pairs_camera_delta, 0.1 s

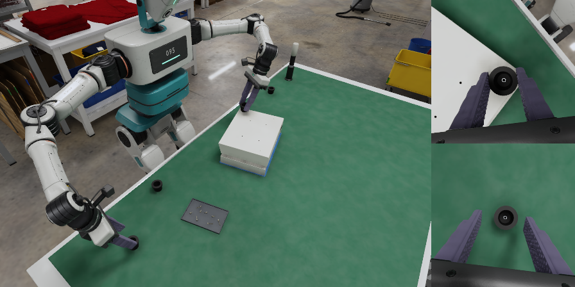R -278 286 816, 26 53 81, 66 51 -55, 64. L 133 -176 1218, -32 77 55, -37 -64 68, 40. Base. Camera 840, 0 -73 -68

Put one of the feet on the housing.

R: position x=+0 y=+0 z=+0 | L: position x=-3 y=+3 z=+2 rotation rx=-0.5 ry=+0.0 rz=+0.0 grip=-39 | base forward=+0 left=+0 turn_left=+0.0
